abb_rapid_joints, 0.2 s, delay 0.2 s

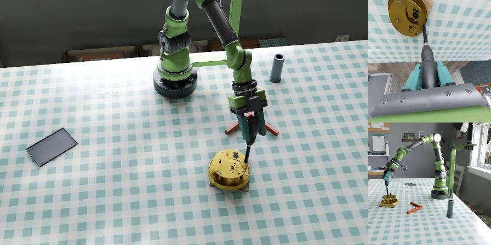R joints -28 9 -4 108 -16 33 5, 456 184 984, 55 16 -82, -28 96 0, 39. Camera 1229 -98 1974, -64 7 -76, 11 99 0
MoveAbsJ [-27.5,9.3,-4.0,107.6,-16.0,32.6,4.6], vmax, fine, tool0;
g_MoveTo 39.0;

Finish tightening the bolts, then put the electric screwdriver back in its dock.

MoveAbsJ [-27.5,9.7,-4.0,108.1,-15.8,31.7,4.9], vmax, fine, tool0;
g_MoveTo 29.2;
